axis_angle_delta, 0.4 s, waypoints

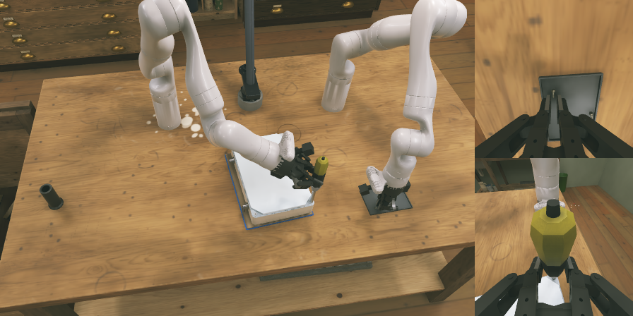R 533 95 207, 14 81 -57, 99 -17 0, 32. L 554 341 33, 0 4 -100, -100 3 0, 9. Camera 1148 -214 1131, -61 8 -79, 14 99 0

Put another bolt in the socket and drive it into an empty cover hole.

right position: 0.0 0.0 -0.5; rotation: 0.12 0.87 -0.48 0.2; gripper: 0.0
left position: 0.1 0.0 -0.4; rotation: 0.08 -0.90 -0.42 0.1; gripper: 0.9
